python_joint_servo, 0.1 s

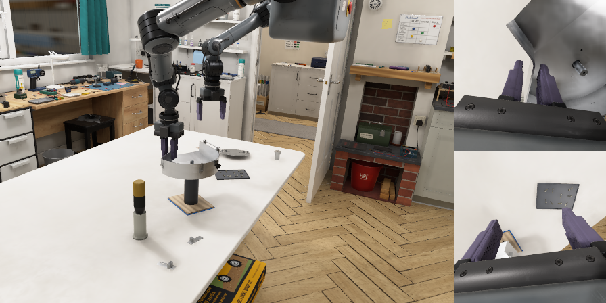R joints 75 46 -111 96 -60 -13 0, 432 -273 261, 0 0 -100, -67 -75 0, 94. L joints 64 8 -108 66 -61 -13 -114, 441 43 183, -3 0 -100, -99 -12 3, 24. Torso joints 687. Base. Camera -234 1131 652, 36 -87 -33, -91 -40 6
right.servo_j([1.309, 0.800, -1.930, 1.670, -1.040, -0.229, -0.002])
right.gripper.move(0.094)
left.servo_j([1.121, 0.136, -1.892, 1.148, -1.068, -0.226, -1.994])
left.gripper.move(0.024)
torso.move(0.687)
base.move(0.000, 0.000, 0.000)

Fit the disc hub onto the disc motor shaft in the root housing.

right.servo_j([1.297, 0.828, -1.930, 1.681, -1.027, -0.238, 0.012])
right.gripper.move(0.054)
left.servo_j([1.134, 0.146, -1.885, 1.176, -1.083, -0.229, -1.979])
